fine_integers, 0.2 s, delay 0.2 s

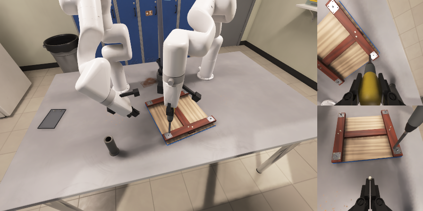R 443 -255 131, -5 58 -81, 100 9 0, 2. L 533 -95 215, 0 -1 -100, 89 -46 1, 34. Camera 940 -231 658, -69 14 -71, 22 98 -2
44300,-25529,13119,-17703,-19365,-5699,186,53308,-9540,21550,26757,16215,-51,3422

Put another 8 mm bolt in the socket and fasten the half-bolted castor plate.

44301,-25526,13113,-17701,-19365,-5697,0,53226,-9454,20857,26798,16248,-20,0
